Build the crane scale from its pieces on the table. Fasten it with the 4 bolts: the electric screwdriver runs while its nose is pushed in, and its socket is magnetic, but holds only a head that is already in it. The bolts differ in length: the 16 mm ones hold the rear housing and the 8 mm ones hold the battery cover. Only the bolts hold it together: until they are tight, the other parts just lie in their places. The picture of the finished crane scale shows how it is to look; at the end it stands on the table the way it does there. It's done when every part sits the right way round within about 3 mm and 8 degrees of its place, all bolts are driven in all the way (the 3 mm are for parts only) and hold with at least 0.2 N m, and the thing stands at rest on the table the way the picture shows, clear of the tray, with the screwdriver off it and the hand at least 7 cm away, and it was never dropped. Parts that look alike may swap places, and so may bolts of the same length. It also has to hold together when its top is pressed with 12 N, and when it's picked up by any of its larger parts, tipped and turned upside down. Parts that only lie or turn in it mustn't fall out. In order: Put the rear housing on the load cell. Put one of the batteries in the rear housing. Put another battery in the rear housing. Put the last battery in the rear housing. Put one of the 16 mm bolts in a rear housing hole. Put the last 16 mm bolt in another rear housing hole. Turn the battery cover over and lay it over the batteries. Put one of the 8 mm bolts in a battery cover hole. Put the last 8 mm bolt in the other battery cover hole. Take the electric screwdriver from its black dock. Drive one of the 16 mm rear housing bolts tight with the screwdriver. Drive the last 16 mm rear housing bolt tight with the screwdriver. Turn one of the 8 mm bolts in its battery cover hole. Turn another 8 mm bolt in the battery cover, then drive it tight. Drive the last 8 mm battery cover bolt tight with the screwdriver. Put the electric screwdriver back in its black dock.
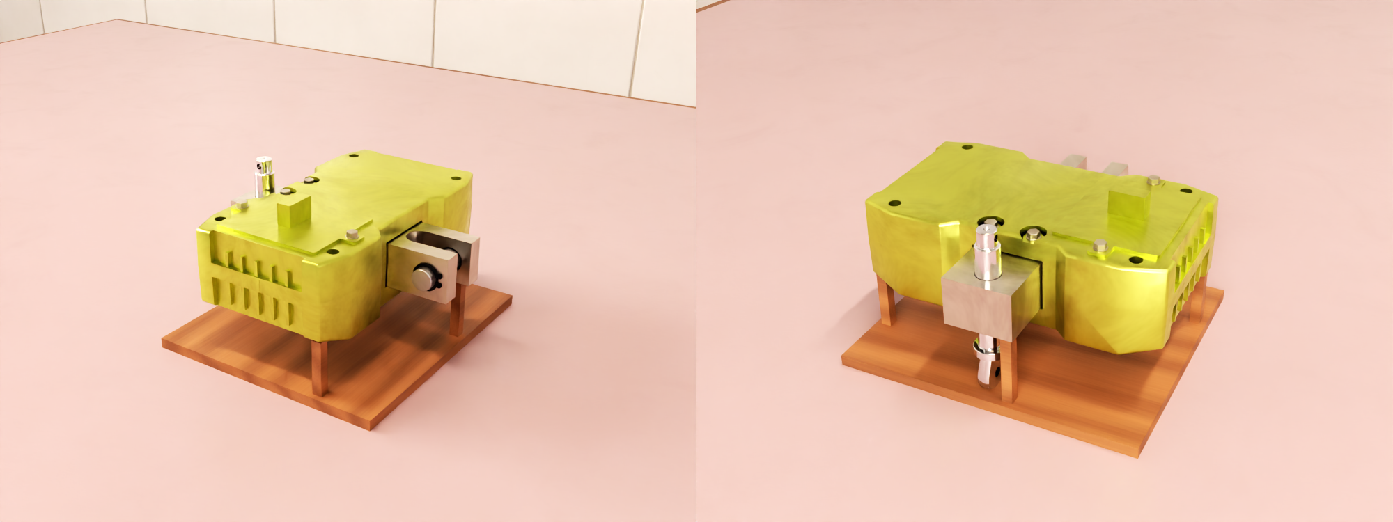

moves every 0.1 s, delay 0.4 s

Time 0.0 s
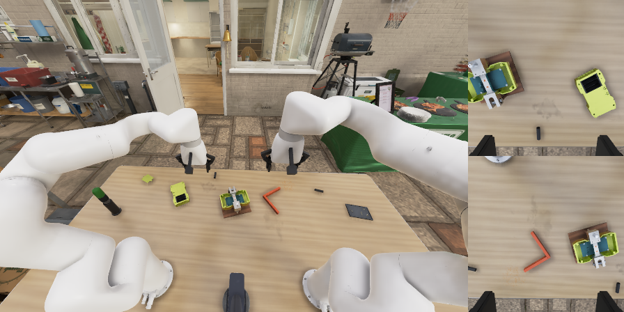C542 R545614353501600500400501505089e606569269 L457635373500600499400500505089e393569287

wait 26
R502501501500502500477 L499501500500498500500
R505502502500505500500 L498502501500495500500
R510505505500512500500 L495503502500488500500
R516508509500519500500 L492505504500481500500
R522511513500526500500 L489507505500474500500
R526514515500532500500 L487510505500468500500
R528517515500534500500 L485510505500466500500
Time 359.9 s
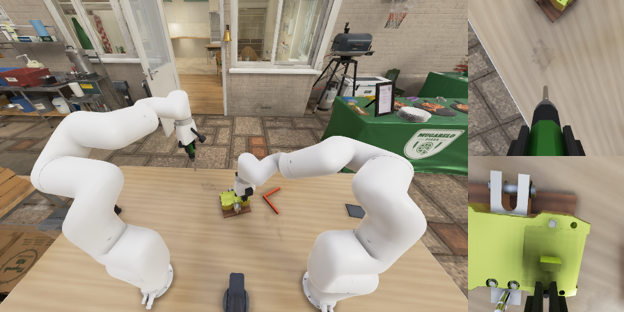C542 R513682366500600500595500531006e576569299 L442631408500600501454501411032e422567302

R501502499499550500500
R500502499499550500500
R500502499500551500500
R500502499500551500500
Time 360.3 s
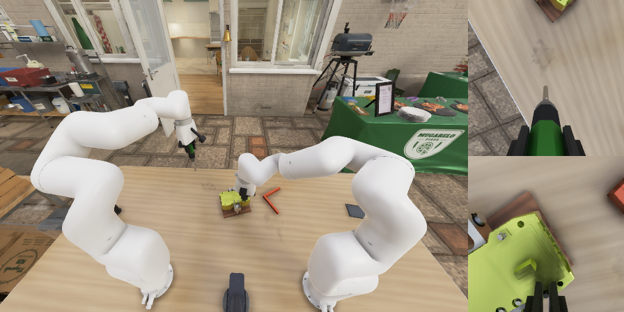C542 R513682367500600500592500462005e575569298 L442631407500600501454501411032e422567302

R500502499499551500500
R500502500499551500500
R500502500500550500500
R500502500500546500500
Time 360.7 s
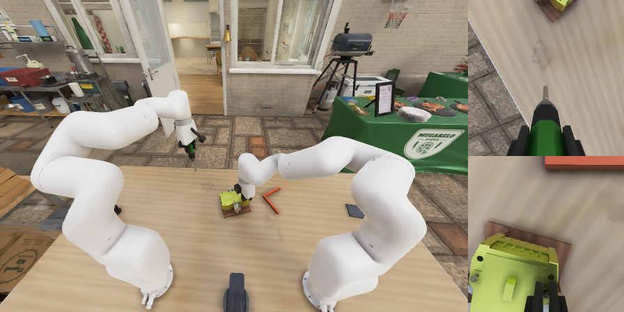C542 R513682367500600501542501409005e574568297 L442631407500600501454501411032e422567302

R500502500500535500500
R500501500500522500500
R500500501500510500500
hold
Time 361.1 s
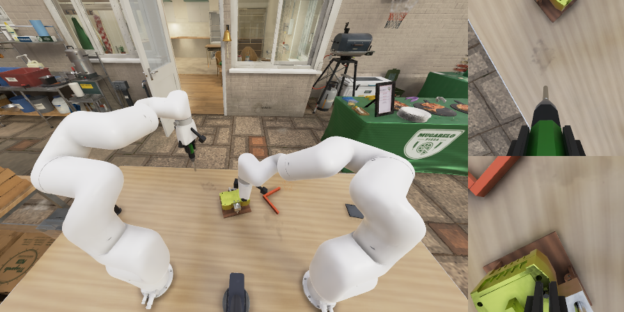C542 R513682366500600500470501405005e573568297 L442631407500600501454501411032e422567302

R500498501
hold
hold
hold
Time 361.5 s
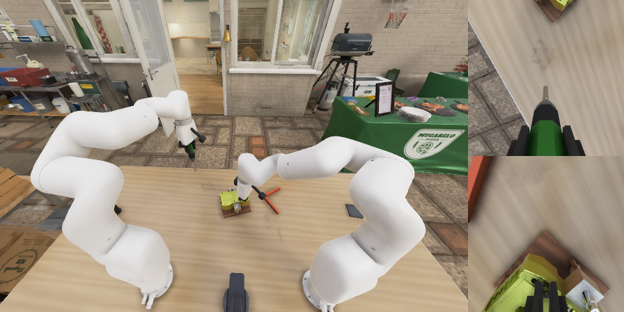C542 R513682366501600500445500417005e573568297 L442631407500600501454501411032e422567302

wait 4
R499500501500500500511
R499501501
hold
hold
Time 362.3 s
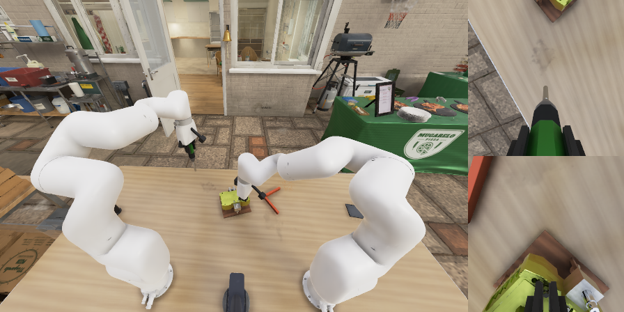C542 R513682366501600500445500416005e573568297 L442631407500600501454501411032e422567302

hold
R500497499
R500493499
R500490500
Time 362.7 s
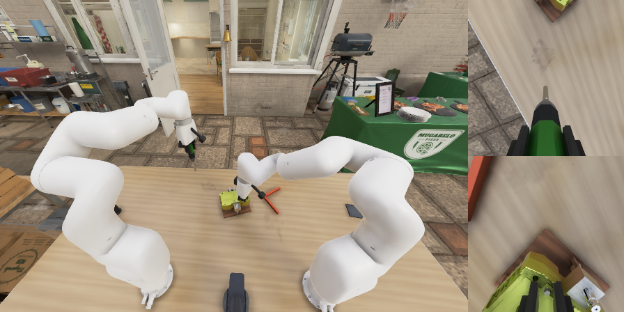C542 R513682367501600500445500416018e573569297 L442631407500600501454501411032e422567302

R500490500
R500492500
hold
hold
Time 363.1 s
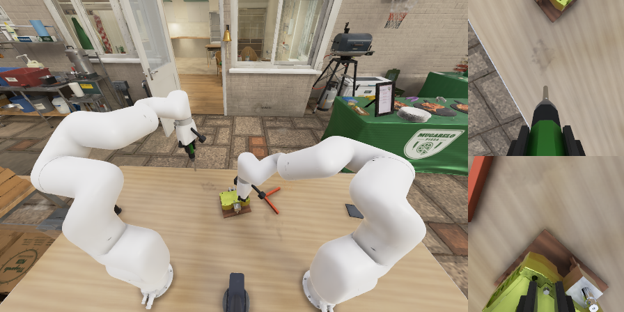C542 R513681367501600500445500416017e573568296 L442631407500600501454501411032e422567302

hold
hold
hold
hold
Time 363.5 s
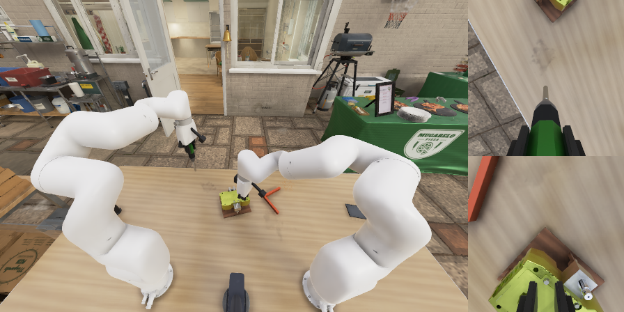C542 R513678367501600500445500416017e574568294 L442631407500600501454501411032e422567302

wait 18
R500500500500498500500
R500500501500494500500
R500499502500486500500
R500498503500474500500
R499498504500463500500
R499499504500455500500
R499499505500451500500
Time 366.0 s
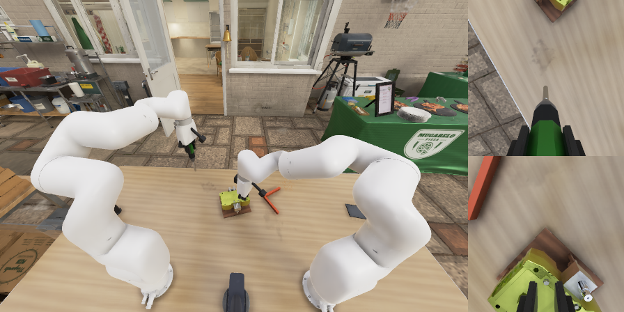C542 R513678367501600500448500414017e574568295 L442631407500600501454501411032e422567302

R499498506500449500500
R498499506500450500500
R497499505500448500500
R498499506500448500500e504502508
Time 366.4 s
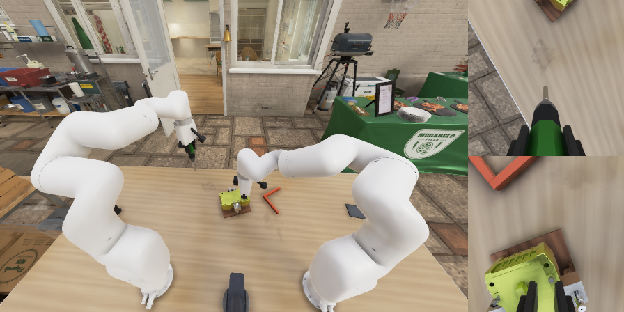C542 R513677368501600500497500400017e574568296 L442631407500600501454501411032e422567302

R499499506500449500500
R498499505500449500500
R498499506500450500500
R499499507500449500500
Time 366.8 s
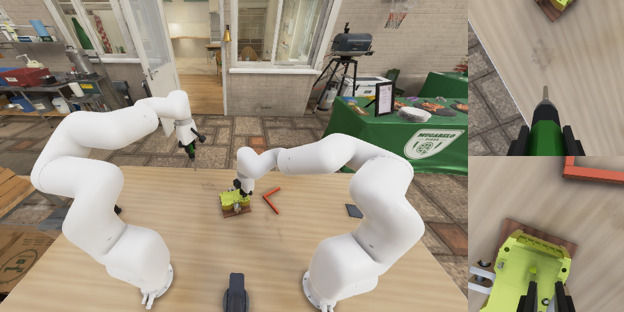C542 R512677371501600500566499425017e574569298 L442631407500600501454501411032e422567302

R499500506500448500500
R499500505500450500500
R499501505500450500500
R500501506500449500500
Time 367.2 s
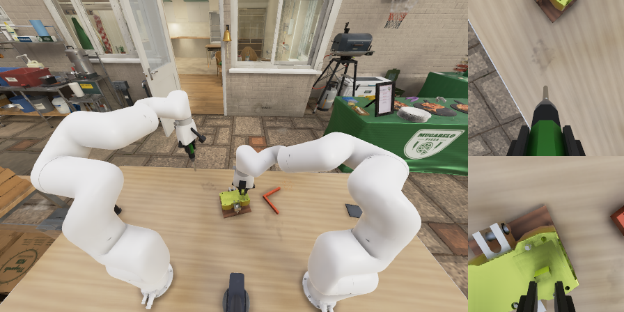C542 R511676373501600500600499491017e575570301 L442631407500600501454501411032e422567302

R499500506500449500500
R499499507500448500500
R499501506499449500500e508505513
R498501505500449500500
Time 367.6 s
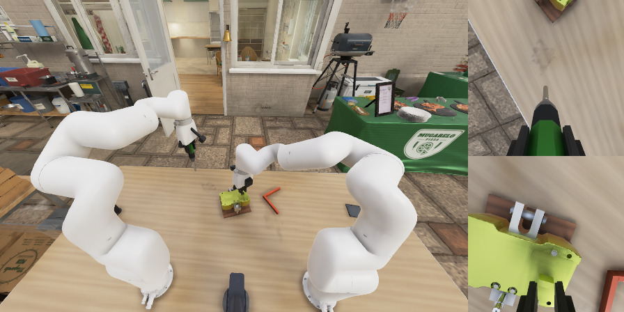C542 R511676376501600500578499563017e576571304 L442631407500600501454501411032e422567302

R498501506500448500500
R497501505500449500500
R499502506500450500500
R498501505500450500500
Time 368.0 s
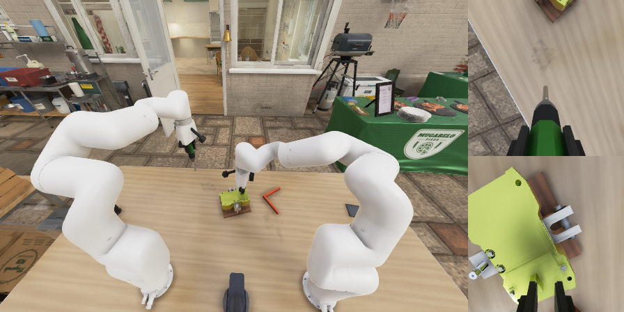C542 R510676378501600500514500599017e578572308 L442631407500600501454501411032e422567302

R499502505500448500500
R499501506500452500500
R499502505500457500500e510510515
R498501505500464500500
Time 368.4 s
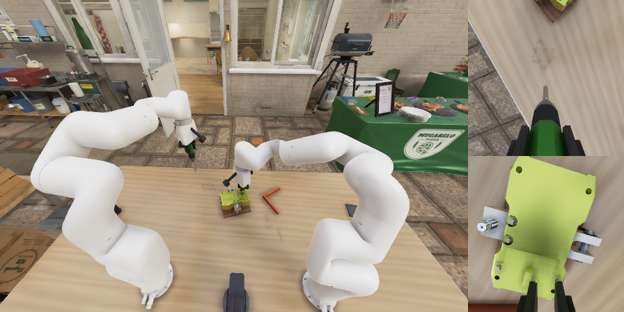C542 R509677380500600500442500582017e581574313 L442631407500600501454501411032e422567302

R500501504500476500500
R499500501500486500500
hold
hold
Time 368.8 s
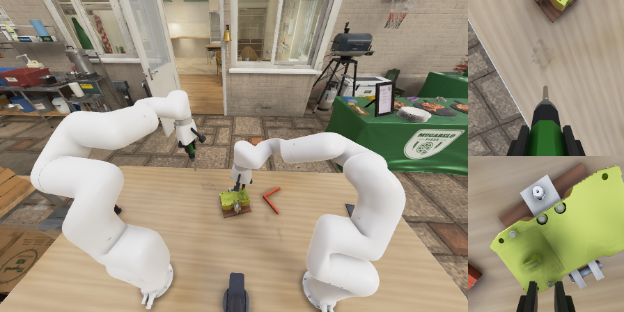C542 R509677383500600500403500522017e585578319 L442631407500600501454501411032e422567302

R500500500500500500500
hold
hold
hold
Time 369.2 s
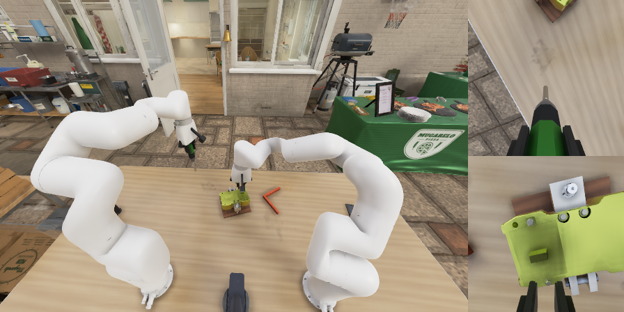C542 R509678384500600500400500498017e587580321 L442631407500600501454501411032e422567302

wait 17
R500502500
R500504500
R500507499
R499508499
R499508499
R500506500
hold
hold
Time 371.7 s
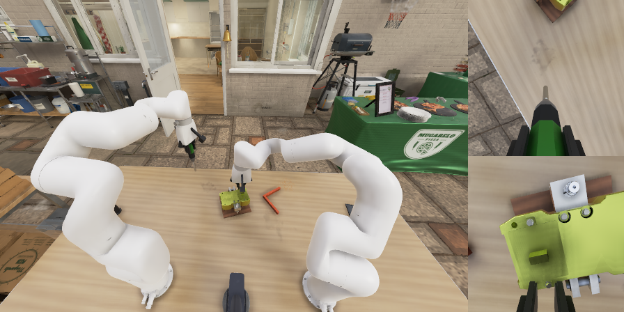C542 R509679384500600500400500498017e587580322 L442631407500600501454501411032e422567302

R500500500
hold
hold
R500500500500500500490
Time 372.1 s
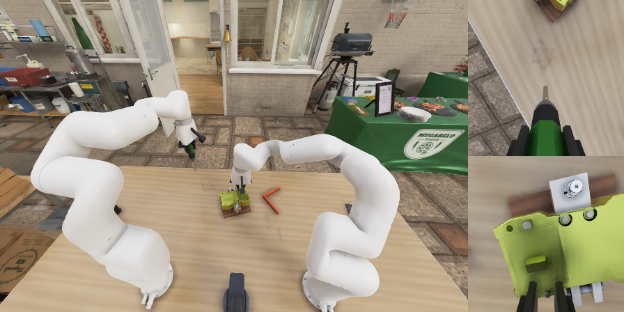C542 R508682383500600500400500498017e586581323 L442631407500600501454501411032e422567302

hold
hold
hold
hold
hold
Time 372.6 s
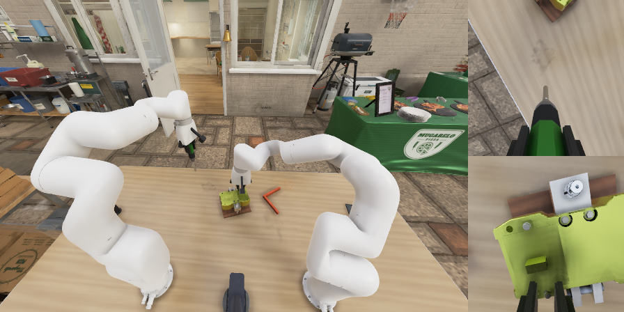C542 R508682383500600500400500498013e586581323 L442631407500600501454501411032e422567302

hold
hold
hold
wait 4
R501501500500501500500
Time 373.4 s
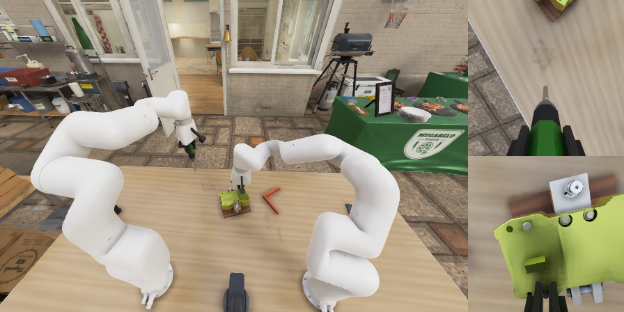C542 R508682383500600500400500498005e586581323 L442631407500600501454501411032e422567302

R501502500500510500500
R501502500500523500500
R501502500499538500500
R501502500499550500500
R501502500500554499500
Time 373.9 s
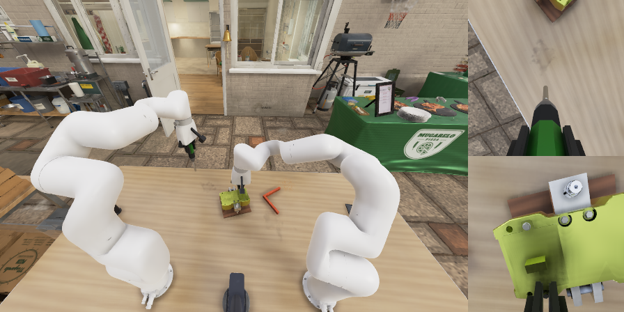C542 R508682383500600500400500500005e586581322 L442631407500600501454501411032e422567302

R501503500500556499500
R501503500500557500500
R501503500500557500500
R501503499500556500500
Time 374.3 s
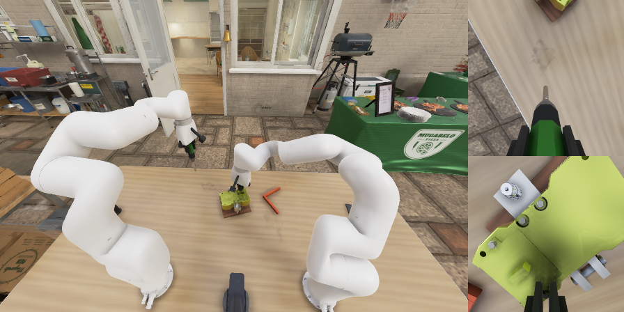C542 R508682383500600500417500556005e583579320 L442631407500600501454501411032e422567302

R501503499500556499500
R501503499500556499500
R501503499500557500500
R502503499500556500500
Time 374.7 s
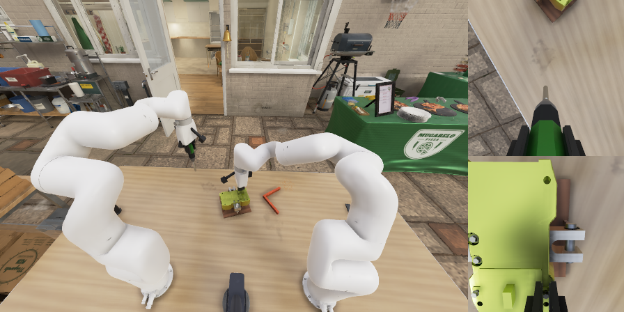C542 R508682384500600500486500599005e578577317 L442631408500600501454501411032e422567302

R501503498500556499500
R501503498500556499500
R501503498499557500500
R501503498499556500500
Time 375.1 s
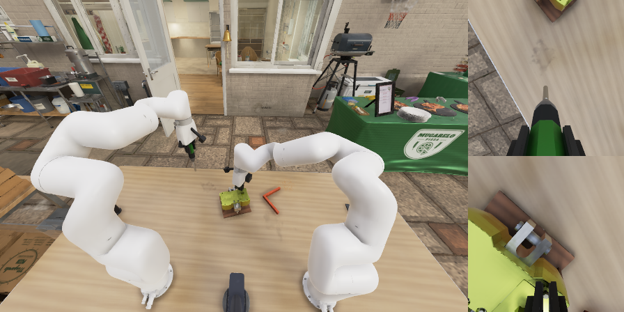C542 R508682384500600500563500577005e575575314 L442631407500600501454501411032e422567302

R501503498500555499500
R500503498500556499500
R500503498499556500500
R500503498499555500500
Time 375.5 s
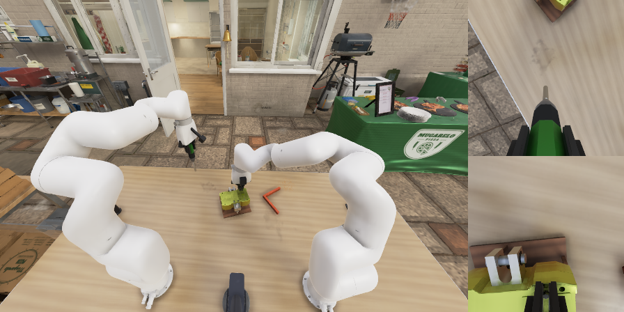C542 R508682384500600500600500504005e572575311 L442631407500600501454501411032e422567302

R500503498500555500500e497500499
R500503498500556500500
R500503498499555500500
R500503499499556500500
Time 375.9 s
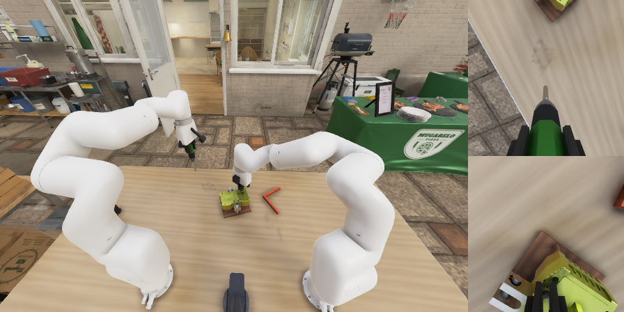C542 R509682384500600500571500429005e569574309 L442631407500600501454501411032e422567302

R500503499499556500500
R500503499500547500500
R500503499500533499500
R499502499499519500500
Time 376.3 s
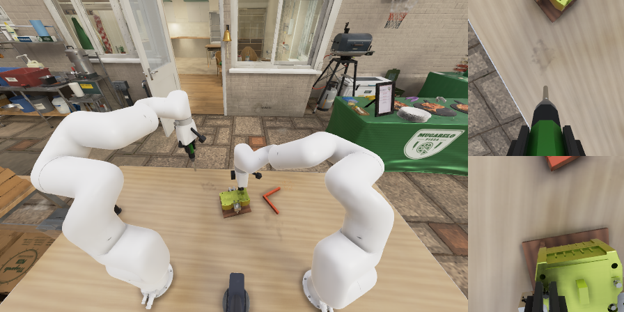C542 R509682384500600500496500400005e568574308 L442631407500600501454501411032e422567302

R499500500499507500508
hold
hold
hold
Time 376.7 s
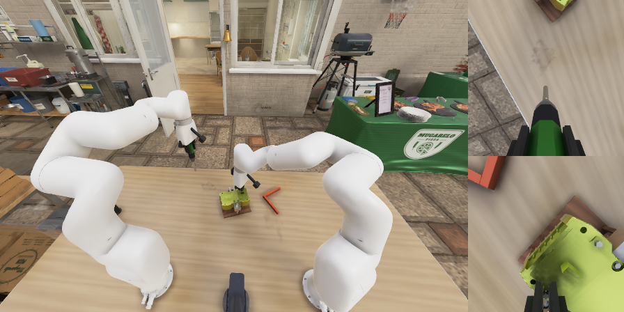C542 R509682384501600500440501420005e566574307 L442631408500600501454501411032e422567302

hold
hold
hold
hold
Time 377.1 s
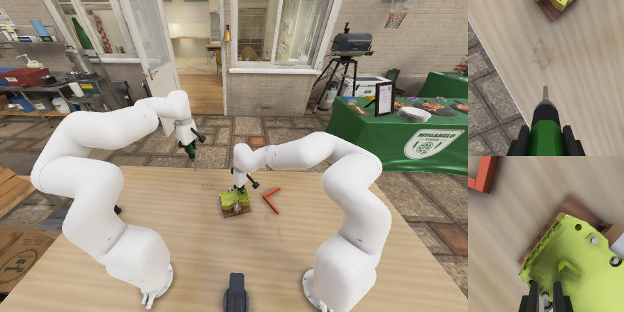C542 R509682384501600500438500422014e565574307 L442631407500600501454501411032e422567302

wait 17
R500500500500498500500
R500500500500488500500
R500500500500475500500
R500501500500461500500
R500501500500450500500
R500500500500445500500
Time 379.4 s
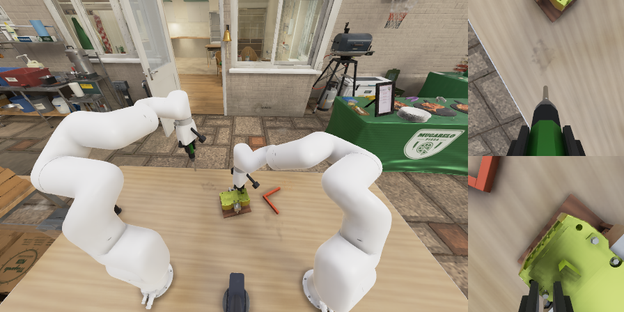C542 R509682384501600500441500420014e565574307 L442631407500600501454501411032e422567302

R500500501500445500500
R500500501500444500500
R500500500500445500500
R500499500500446501500
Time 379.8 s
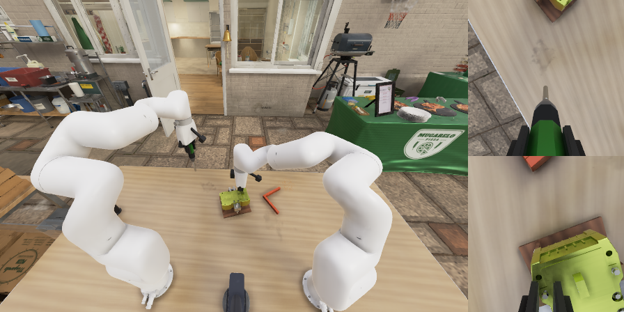C542 R509682384501600500498500400014e567574308 L442631407500600501454501411032e422567302

R500500499500445500500
R501501500500445500500
R499500499500444500500e508502506
R501500500500445500500
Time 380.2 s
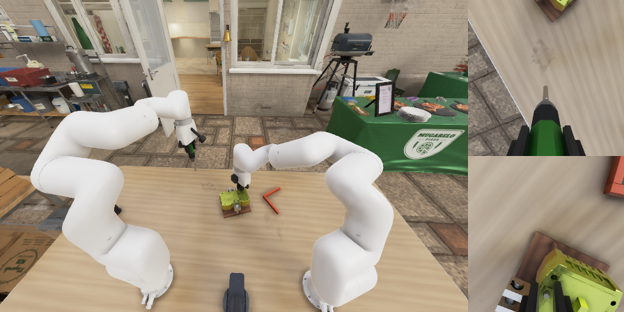C542 R508682384501600500572500430014e568574309 L442631407500600501454501411032e422567302

R500500500500444500500
R500501499499444500500
R501500500499445500500
R500499501500445500500
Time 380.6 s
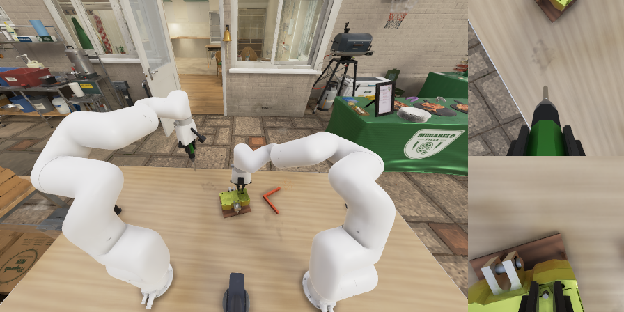C542 R509682384501600500600499505014e571575311 L442631407500600501454501411032e422567302

R499499501500445500500
R500500500500445500500
R500500500500447500500
R500500500500457500500
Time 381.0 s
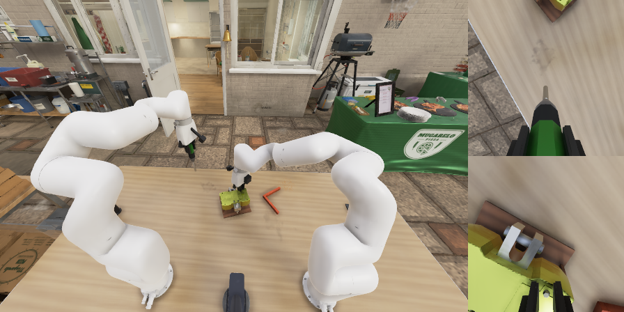C542 R508682383501600500564500577014e574575313 L442631407500600501454501411032e422567302

R500501500499470500500
R500500500500485500500
R500500499500495500500
hold
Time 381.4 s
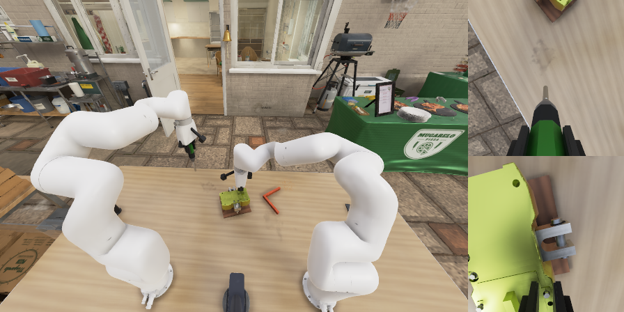C542 R508682383501600500491500600014e577576315 L442631407500600501454501411032e422567302

hold
hold
R500500500500500500493
hold
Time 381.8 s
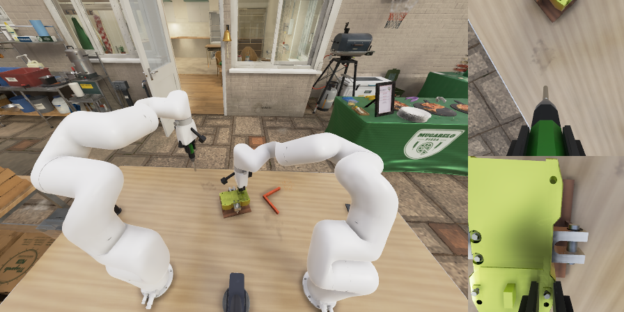C542 R508682383501600500471500596014e578577316 L442631407500600501454501411032e422567302

hold
hold
hold
hold
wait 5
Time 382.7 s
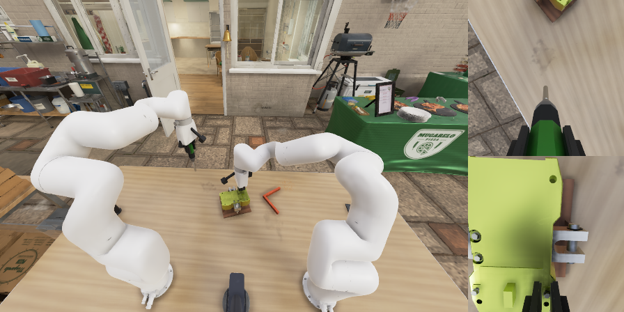C542 R509682383501600500472500596006e578577316 L442631407500600501454501411032e422567302

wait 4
R500501500
hold
R501502500500507500500
R501502499500517500500
R501502499500530500500
R500502499499542500500
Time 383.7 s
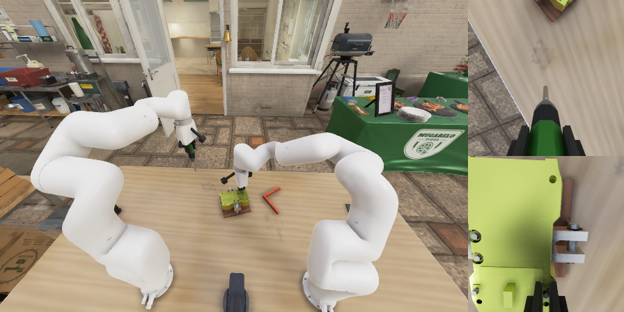C542 R509682383501600500472500596006e578577316 L442631407500600501454501411032e422567302

R500501500499550500500
R501501499500551500500
R501501499500552500500
R501501499500552500500
